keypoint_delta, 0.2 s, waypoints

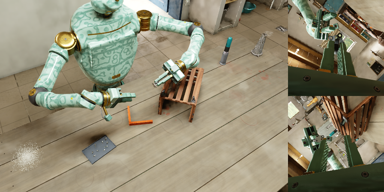R -55 783 748, 83 36 42, -48 86 19, 30. L 72 752 820, -79 21 -57, 61 40 -69, 8. Base. Camera 1038, 0 72 70, 100 -1 0

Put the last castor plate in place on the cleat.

R488508491484532514491525477 L530490529505530513514545504 B500500500
